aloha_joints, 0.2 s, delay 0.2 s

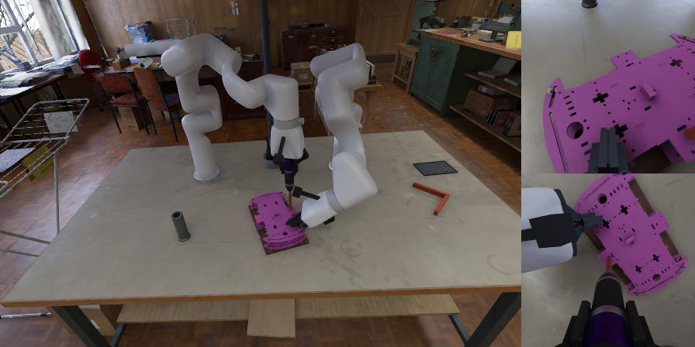R joints 29 9 19 106 -3 65 70, 409 54 239, 1 3 -100, -35 -94 -3, 31. L joints 48 30 -39 121 80 72 -143, 495 66 76, -14 -77 -63, -98 19 -2, 0. Camera 1165 10 724, -83 -6 -55, -2 100 -8
[0.841, 0.526, -0.674, 2.104, 1.395, 1.251, -2.493, 0.00, 0.512, 0.150, 0.338, 1.843, -0.044, 1.139, 1.217, 0.35]

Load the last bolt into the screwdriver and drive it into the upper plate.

[0.853, 0.493, -0.681, 2.114, 1.374, 1.242, -2.471, 0.00, 0.513, 0.143, 0.340, 1.727, -0.042, 1.270, 1.215, 0.00]
